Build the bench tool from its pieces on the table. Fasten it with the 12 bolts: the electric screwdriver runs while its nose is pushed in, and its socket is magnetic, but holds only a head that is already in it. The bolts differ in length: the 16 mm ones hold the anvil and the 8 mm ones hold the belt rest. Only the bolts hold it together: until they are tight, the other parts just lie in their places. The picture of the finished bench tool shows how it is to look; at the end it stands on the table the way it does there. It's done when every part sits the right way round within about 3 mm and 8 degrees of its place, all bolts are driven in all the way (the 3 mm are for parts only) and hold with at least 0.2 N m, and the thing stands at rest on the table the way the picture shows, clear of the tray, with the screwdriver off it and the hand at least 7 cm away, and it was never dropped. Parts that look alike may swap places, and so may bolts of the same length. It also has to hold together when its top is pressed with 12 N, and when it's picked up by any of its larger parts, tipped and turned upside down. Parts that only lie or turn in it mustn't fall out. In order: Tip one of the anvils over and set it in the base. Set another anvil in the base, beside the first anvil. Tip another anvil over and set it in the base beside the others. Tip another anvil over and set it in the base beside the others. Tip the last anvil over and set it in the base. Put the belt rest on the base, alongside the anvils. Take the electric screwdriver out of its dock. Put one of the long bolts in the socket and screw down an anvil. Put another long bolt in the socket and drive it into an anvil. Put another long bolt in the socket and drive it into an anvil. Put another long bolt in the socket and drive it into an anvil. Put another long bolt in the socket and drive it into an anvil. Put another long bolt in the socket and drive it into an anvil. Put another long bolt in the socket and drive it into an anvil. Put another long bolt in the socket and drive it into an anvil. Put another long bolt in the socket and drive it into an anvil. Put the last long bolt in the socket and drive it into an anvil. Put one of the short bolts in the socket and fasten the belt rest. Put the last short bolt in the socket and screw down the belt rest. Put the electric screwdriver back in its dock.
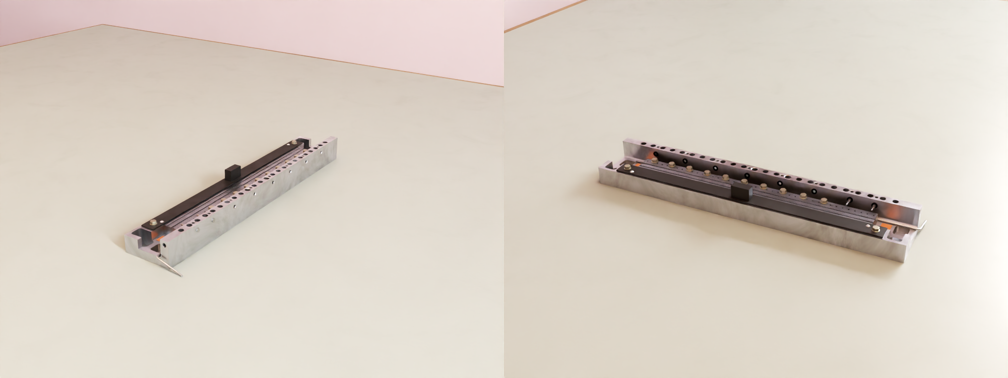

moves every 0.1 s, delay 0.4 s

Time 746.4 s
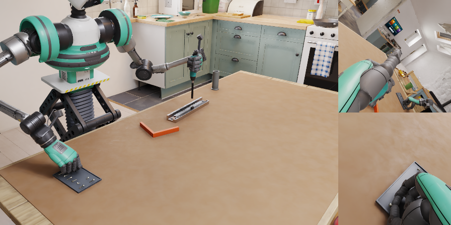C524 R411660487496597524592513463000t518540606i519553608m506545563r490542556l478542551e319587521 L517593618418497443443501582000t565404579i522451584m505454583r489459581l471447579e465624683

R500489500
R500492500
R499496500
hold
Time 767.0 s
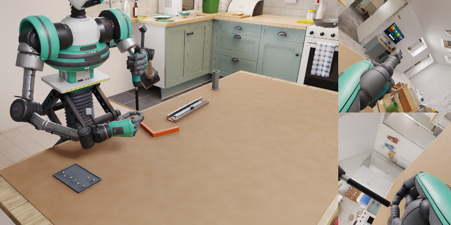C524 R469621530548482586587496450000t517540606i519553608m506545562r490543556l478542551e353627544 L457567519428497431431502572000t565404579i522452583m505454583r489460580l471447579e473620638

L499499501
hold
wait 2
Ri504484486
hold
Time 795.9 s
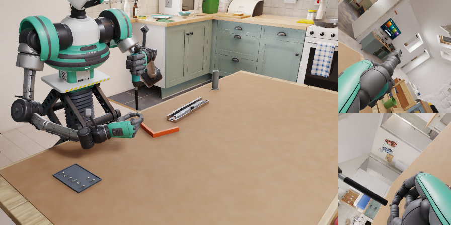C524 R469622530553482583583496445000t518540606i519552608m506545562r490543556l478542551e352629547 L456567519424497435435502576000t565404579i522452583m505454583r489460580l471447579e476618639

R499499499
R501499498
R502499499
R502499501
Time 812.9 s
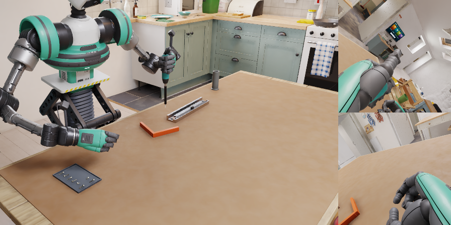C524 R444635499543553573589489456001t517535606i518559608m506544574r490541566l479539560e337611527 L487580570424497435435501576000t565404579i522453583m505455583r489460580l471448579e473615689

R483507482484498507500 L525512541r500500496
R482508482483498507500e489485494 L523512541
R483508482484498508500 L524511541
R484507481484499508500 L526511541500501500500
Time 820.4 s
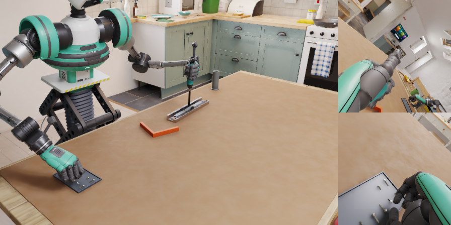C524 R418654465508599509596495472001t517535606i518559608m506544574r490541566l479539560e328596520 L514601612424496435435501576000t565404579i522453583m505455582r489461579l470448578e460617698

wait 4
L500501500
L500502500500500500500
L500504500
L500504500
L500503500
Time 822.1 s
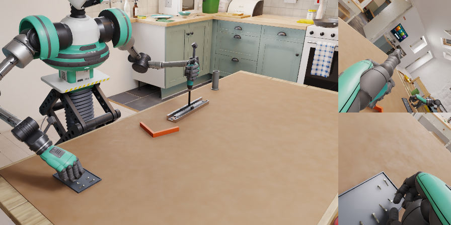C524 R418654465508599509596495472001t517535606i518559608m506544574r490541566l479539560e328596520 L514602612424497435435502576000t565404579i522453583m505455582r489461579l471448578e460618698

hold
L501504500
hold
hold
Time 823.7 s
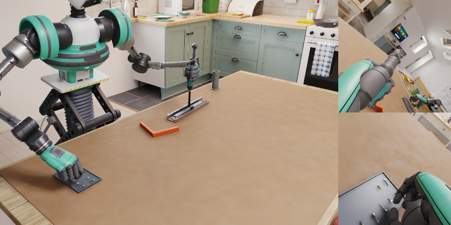C524 R418654465508599509596495472001t517535606i518559608m506544574r490541566l479539560e328596520 L514603612424497435435502576000t565405579i522453583m505455582r489461579l471448578e460618698

hold
hold
hold
L500505501
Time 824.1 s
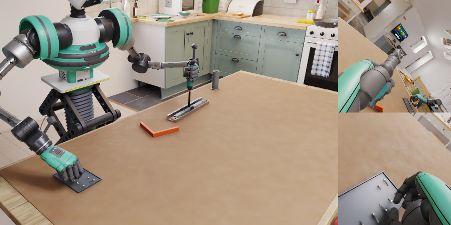C524 R418654465508599509596495472001t517535606i518559608m506544574r490541566l479539560e328596520 L514603612424497435435502576000t565405579i522453583m505455582r489461579l471448578e460618698

hold
hold
L501504500
hold
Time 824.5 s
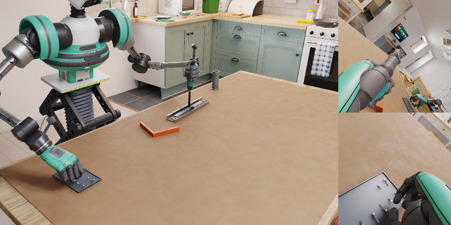C524 R418654465508599509596495472001t517535606i518559608m506544574r490541566l479539560e328596520 L514604612424497435435502576000t565405579i522453583m505455582r489461579l471448578e460618698

hold
L500504500
L500505500
hold
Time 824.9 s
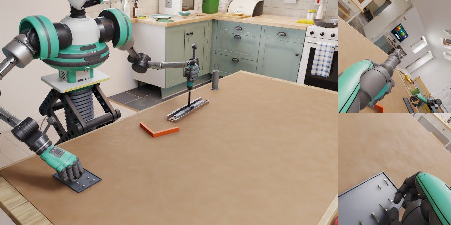C524 R418654465508599509596495472001t517535606i518559608m506544574r490541566l479539560e328596520 L514604612424497435435502576000t565405579i522453583m505455582r489461579l471448578e460618698

hold
hold
hold
hold
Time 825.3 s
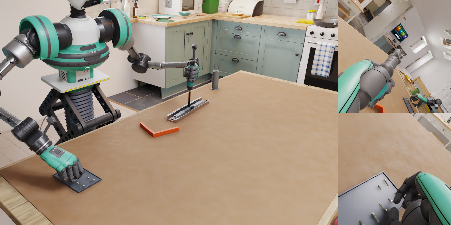C524 R418654465508599509596495472001t517535606i518559608m506544574r490541566l479539560e328596520 L514604612424497435435502576000t565405579i522453583m505455582r489461579l471448578e460618698

hold
hold
hold
hold
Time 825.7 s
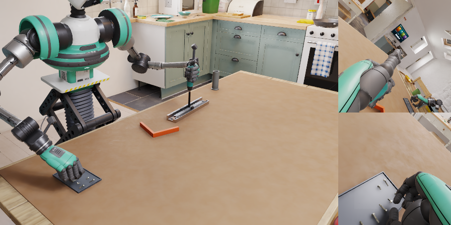C524 R418654465508599509596495472001t517535606i518559608m506544574r490541566l479539560e328596520 L514604612424497435435502576000t565405579i522453583m505455582r489461579l471448578e459618698

hold
Le486531452
hold
L501505498
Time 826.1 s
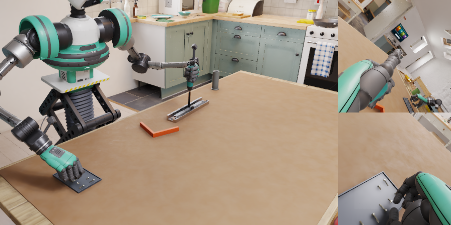C524 R418654465508599509596495472001t517535606i518559608m506544574r490541566l479539560e328596520 L514604612424497435435502576000t565405579i522453583m505455582r489461579l471448578e459618698

hold
hold
hold
hold
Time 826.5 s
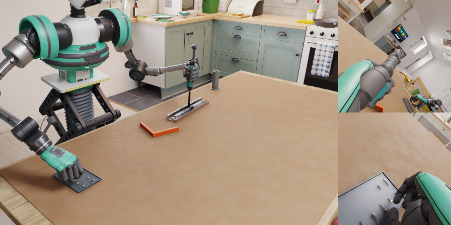C524 R418654465508599509596495472001t517535606i518559608m506544574r490541566l479539560e328596520 L514604612424497435435502576000t565405579i522453583m505455582r489461579l471448578e456626686

hold
hold
hold
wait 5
R501501501
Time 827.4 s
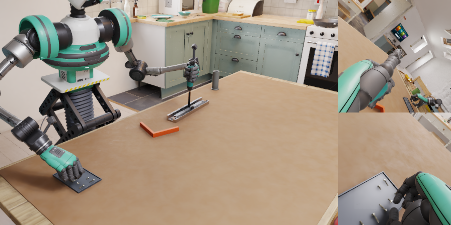C524 R418654465508599509596495472001t517535606i518559608m506544574r490541566l479539560e328596520 L514604612424497435435502576000t565405579i522453583m505455582r489461579l471448578e456625686

R502502502
R503504503
R502504504
R502504504500501500500
R502504504
R502504504
R501504503
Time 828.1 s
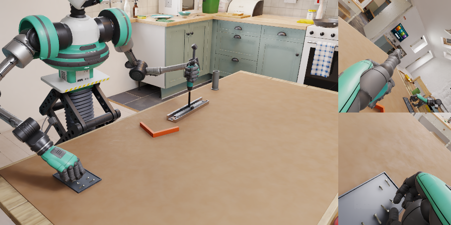C524 R419655467508599509596495472001t517535606i518559608m506544574r490541566l479539560e328597520 L514604612424497435435502576000t565405579i522453583m505455582r489461579l471448578e456625686

R501504502
R501504501
R501503500
R501503500
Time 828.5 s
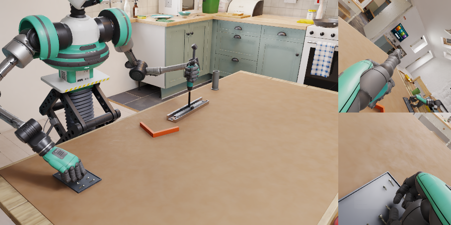C524 R419657468508599509596495471001t517535606i518559608m506544574r490541566l479539560e328597521 L514604612424497435435502576000t565405579i522453583m505455582r489461579l471448578e456625686

R501503500
R501503500
R501503500
R501503500
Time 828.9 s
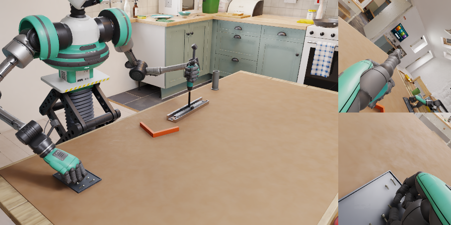C524 R419659468508599509596495471001t517535606i518559608m506544574r490541566l479539560e328598521 L514604612424497435435502576000t565405579i522453583m505455582r489461579l471448578e456625686

hold
R501500500 L501500500500500500500
hold
hold
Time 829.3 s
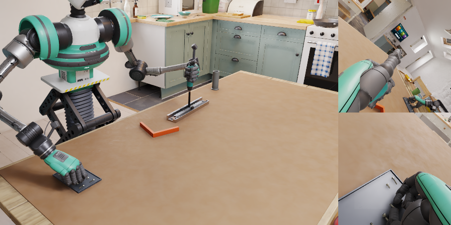C524 R419660468508599509596495471001t517535606i518559608m506544574r490541566l479539560e329599521 L514604612424497435435502576000t565405579i522453583m505455582r489461579l471448578e456625686

hold
hold
R500500500
hold
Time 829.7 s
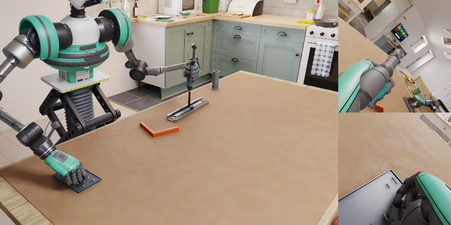C524 R419660468508599509596495471001t517535606i518559608m506544574r490541566l479539560e329599521 L514604612424498435435502576000t565405579i522453583m505455583r489461580l471448578e456625686

hold
Rt501499501
hold
hold
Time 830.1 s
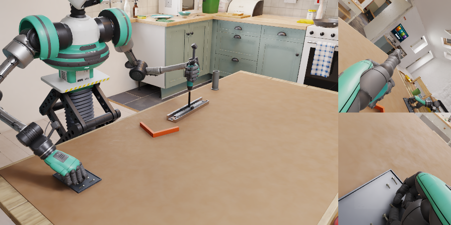C524 R419660468508599509596495471001t517536606i518559608m506544574r490541566l479539560e329599521 L514604612424498435435502576000t565405579i522453583m505455582r489461580l471448578e456625686

hold
R500501501
Ri500499500
Rt500504500i501495500
hold
Ri500495500
Ri500496499
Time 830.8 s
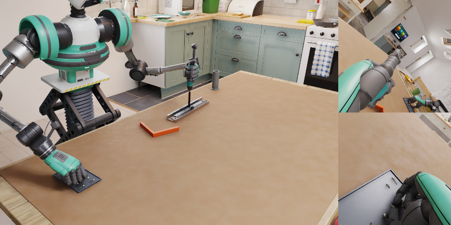C524 R419660468508599509596495471001t518535607i518559608m506544574r490541566l479539560e329599521 L514604612424498435435502576000t565405579i522453583m505455582r489461580l471448578e456625686

Rt499503500
R501501500t499499499i500499499
Rt500502498i501496498m500500499r500500499l500500499
Rt501503498m500500498r500500498l500500498
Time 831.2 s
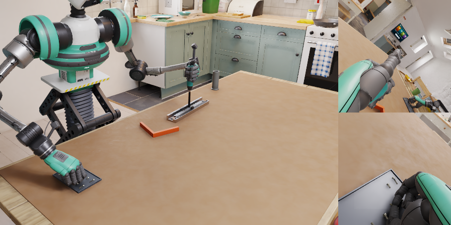C524 R419660468508599509596495471000t518539606i519553608m506544574r490541566l479539560e328599521 L514604612424498435435502576000t565405579i522453583m505455582r489461580l471448578e456625686

Rm500500498
Rm500500498r500500498l501500498
R500501500t501505498i501495498m500500498
Rm500500498r500500498l500501498
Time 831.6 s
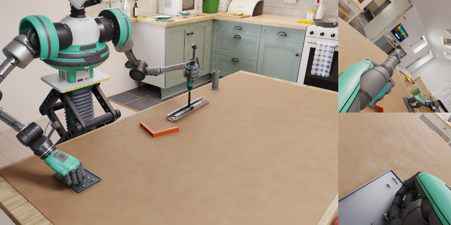C524 R419660468508599509596495471000t518539606i519552607m506544573r490541565l478539559e329599522 L514604612424498435435502576000t565405579i522453583m505455582r489461580l471448578e456625686

Rt501506497i501494497m500500498
R500501500
Rt501507496i500493496m500500499r500501499
Rt501508496m500500499l500500499
Rt501509495i501492495m500500499r500501499
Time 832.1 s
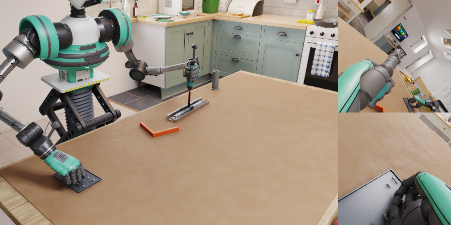C524 R419660468508599509596495471000t518539606i520552608m507544570r490541562l479540556e329599521 L514604612424498435435502576000t565405579i522453583m505455582r489461580l471448578e456625686

Rm500500499r500500499
Rt502510495i502491495m500500499r500500499l501500499
Rt502510494i502491494m500500498r500500499
Rt502511494i502490494r500500499e504515508
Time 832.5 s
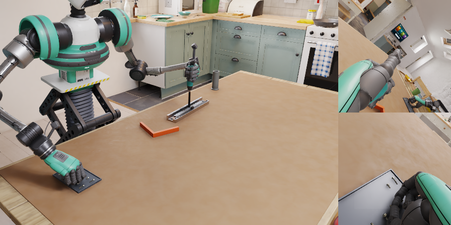C524 R419660468508599509596495471000t518539606i519552608m507544568r490542560l478540555e329599521 L514604612424498435435502576000t565405579i522453583m505455582r489461580l471448578e456625686

Rt502512493i502490493r500501499l500501499
Ri502489493r500501498
Rt502513492m500500499
Ri502488492l500500499
Rt502514491m500501499
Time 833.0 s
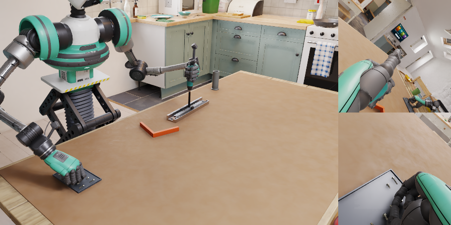C524 R419660468508599509596495471000t518539606i520552608m507544566r490542559l479541554e330603523 L514604612424498435435502576000t565405579i522453583m505455582r489461580l471448578e457626686

Ri502487491m500501499
Rt503515491r499500499l500500499
Rt503516490i503486490m500500499
Rr500501499
Rm500500499r500501499
Rl500501499
Rm500500499
hold
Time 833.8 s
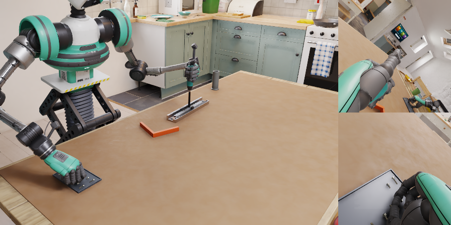C524 R419660468508599509596495471000t518539606i519552608m507545564r490543557l478541552e330603523 L514604612424498435435502576000t565405579i522453583m505455582r489461580l471448578e457626686

hold
hold
Rt503516489
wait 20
L501498500
R501498499 L500482501
R501494499 L500469501
R500490499 L500470500
R499488500 L500482500
R499489501 L500491500
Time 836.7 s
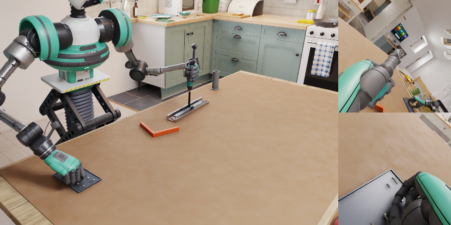C524 R419660468508599509596495471000t518539606i519552608m507545563r490543556l478542551e330603523 L514603612424497435435501576000t565405579i522453583m505455582r489461580l470448578e457625686

R500491501 L500497500
R500495500
hold
hold
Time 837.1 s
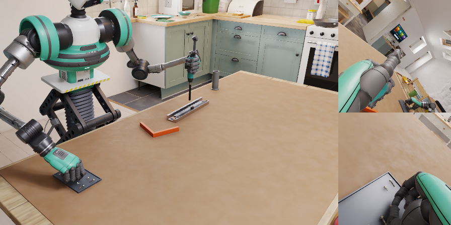C524 R419655468508599509596495471000t518539606i519552608m507545563r490543556l478542551e328601523 L514592612424497435435502576000t565405579i522453583m505455582r489461579l470448578e460624687

hold
hold
hold
hold
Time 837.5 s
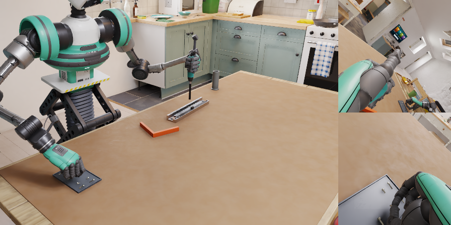C524 R419654468508599509596495471000t518539606i519552608m507545563r490543556l478542551e328600522 L514592612424497435435502576000t565405579i522453583m505455582r489461579l470448578e460624687

L500499500501500499500
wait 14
Rt503517489
hold
hold
R500497501
R500488500
R501480501499500500500
R510481508495498500500
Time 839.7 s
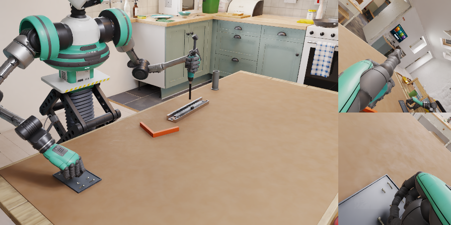C524 R419654468508599509596495471000t518539606i519552608m507545563r490543556l478542551e328600522 L514592612424497435435502576000t565405579i522453583m505455582r489461579l470448578e460624687

R519486516491497500500
R524491519490496499500
R525495520489495499500
R525497521489495499500
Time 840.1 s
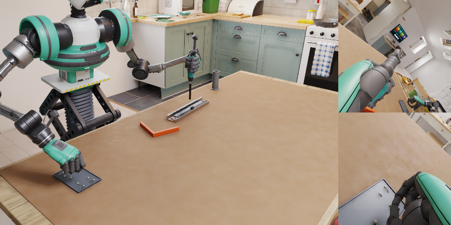C524 R421648470508600506596494472000t518539606i519552608m507545563r490543556l478542551e327598522 L514592612424497435435502576000t565405579i522453583m505455582r489461579l470448578e460624687

R526495520489496499500 L499499500
R527495520489496499500
R528496521489496498500
R527498521489495498500
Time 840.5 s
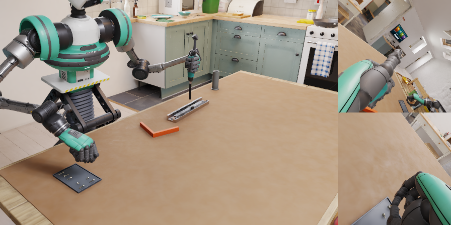C524 R432645478509599490597489480000t518539606i519552608m507545563r490543556l478542551e328600522 L514592612424497435435502576000t565405579i522453583m505455582r489461579l470448578e460624687

R525499522489495499500
R525498520489496499500
R526497519489496499500 L500497499
R526496520489496499500 L500489494
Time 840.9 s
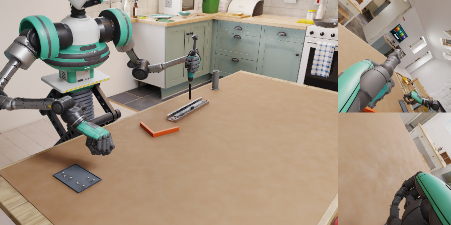C524 R444644486512596475598485489000t518540606i519552608m507545563r490543556l478542551e334605523 L514592612424497435435502576000t565405579i522453583m505455582r489461579l470448578e460624687

R526495521489495499500 L499478489500501500500
R525496520489495499500 L498467484500502500500
R525498519489496499500 L497459480500502499500
R525498519489496499500 L497456478500502499500
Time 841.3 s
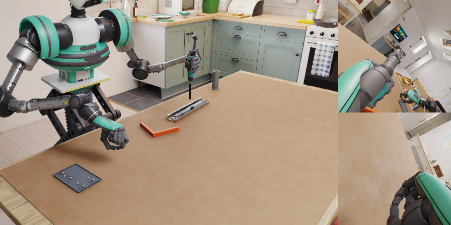C524 R455642494515590460598482497000t518540606i519552608m507545563r490543556l478542551e342611526 L514590611424497435435501576000t565405579i522453583m505455582r489461579l470448578e461624687

R525497519488495499500 L498456477500502500500
R524498520488495499500 L498457476500502500500
R525498520489496499500 L497457475500502500500
R525499520489496499500 L497459473500502500500
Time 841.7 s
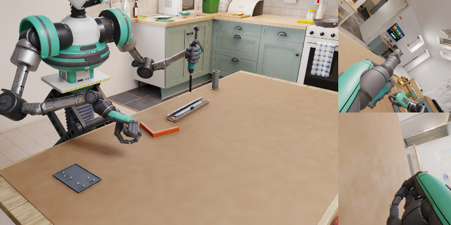C524 R468640503520581445598482508000t518540606i519552608m507545563r490543556l478542551e351617529 L513572602421497439438502579000t565405579i522453583m505455582r489461579l470448578e470620684

R525499521489495499500 L498462470500502500500
R525497520489495499500 L497467464500503500500
R525497519489495499500 L496473458500503500500
R525497518489496499500 L496480453500504500500
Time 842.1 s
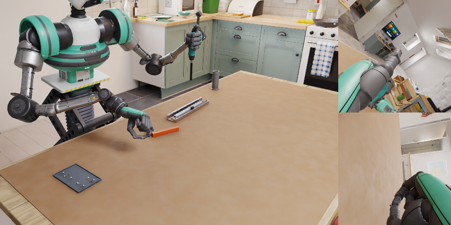C524 R478640510524572435597483516000t518540606i519552608m507545563r490543556l478542551e360621533 L512556592419497442441502581000t565405579i522453583m505455582r489461579l470448578e482613678

R524498519489496499500 L496487451500504500500
R523498520489495499500 L495498449500504500500
R523497519489495498500 L495509450500503499500
R524497519489495499500 L495521456500503499500
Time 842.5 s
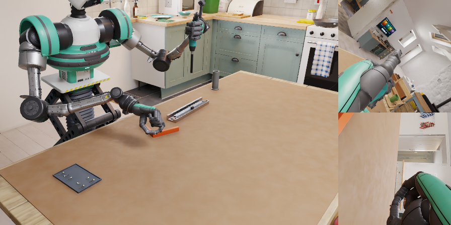C524 R491638519530558425595486527000t518540606i519552608m507545563r490543556l478542551e369623538 L511544572415496448448502585000t565405579i522453583m505455582r489461579l470448578e493604665

R526497519489495499500 L495529462500503500500
R526497519489495499500 L496535466500502500500
R526498519489496499500 L497538468500502500500
R525497518489496499500 L497539470501502500500
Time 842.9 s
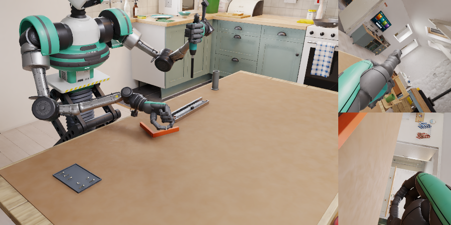C524 R500637526535547419593489534000t518540606i519552608m507545563r490543556l478542551e378624542 L509548554412496453453502588000t565405579i522453583m505455582r489461579l470448578e494602650

R523498518489495499500 L496537474501502499500
R523498518489495499500 L496530484500501499500
R521498517491496499500 L497522493
R514492512494497499500 L498511499
